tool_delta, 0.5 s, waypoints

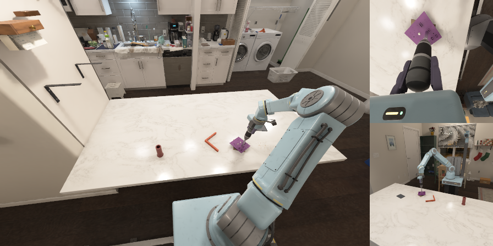R 433 601 531, 0 100 0, 15 0 -99, 38. Base. Camera 1569, 0 70 71, 100 0 0

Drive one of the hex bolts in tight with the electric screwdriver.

R500500490500501500490
